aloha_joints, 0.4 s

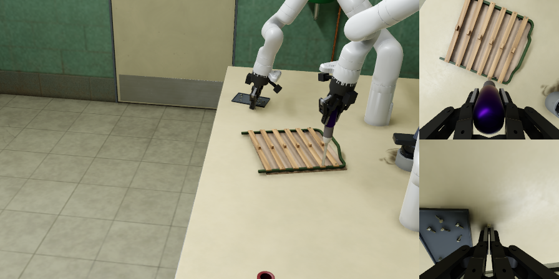R joints -9 43 -11 106 24 23 147, 560 -360 27, 17 -4 -98, 24 97 0, 2. L joints 3 9 -43 123 7 39 2, 308 89 205, 13 -16 -98, -80 -60 -1, 36. Camera 543 1535 884, 9 -87 -48, -99 -12 3
[0.058, 0.149, -0.756, 2.141, 0.128, 0.689, 0.039, 0.42, -0.165, 0.749, -0.184, 1.847, 0.416, 0.410, 2.573, 0.02]

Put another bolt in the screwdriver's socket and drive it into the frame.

[0.057, 0.148, -0.756, 2.138, 0.127, 0.695, 0.041, 0.00, -0.161, 0.754, -0.177, 1.849, 0.420, 0.404, 2.569, 0.00]
